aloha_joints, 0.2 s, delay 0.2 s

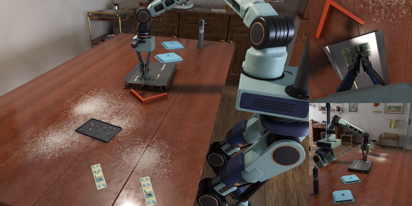R joints 55 65 61 91 -61 63 -73, 552 -155 61, 0 1 -100, 100 10 0, 7. Torso joints 330. Base. Camera 107 933 554, 30 -82 -49, -94 -34 0
[0.960, 1.132, 1.064, 1.587, -1.061, 1.106, -1.278, 0.05, 0.330, 0.000, 0.000, 0.000]

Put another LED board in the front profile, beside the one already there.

[0.963, 1.138, 1.074, 1.585, -1.070, 1.115, -1.275, 0.00, 0.326, 0.000, 0.000, 0.000]
